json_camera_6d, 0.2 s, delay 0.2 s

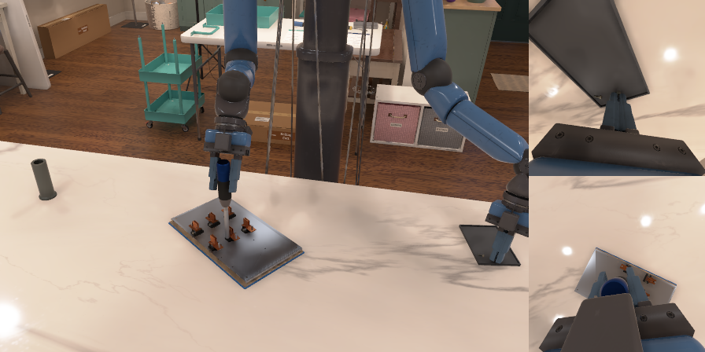R -92 22 1058, -11 99 1, -97 -11 21, 35. L 542 186 1096, -21 94 28, 76 33 -56, 3. Camera 747, 0 -85 -52
{"right": {"position": [-0.092, 0.022, 1.058], "rotation": [-0.211, -0.014, -0.977, -0.972, -0.107, 0.211], "gripper": 0.035}, "left": {"position": [0.542, 0.186, 1.096], "rotation": [0.614, -0.093, 0.784, 0.762, 0.333, -0.556], "gripper": 0.003}}

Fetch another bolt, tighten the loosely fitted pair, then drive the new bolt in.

{"right": {"position": [-0.091, 0.026, 1.060], "rotation": [-0.209, -0.015, -0.978, -0.972, -0.110, 0.209], "gripper": 0.000}, "left": {"position": [0.541, 0.173, 1.090], "rotation": [0.611, -0.099, 0.786, 0.764, 0.334, -0.552], "gripper": 0.005}}
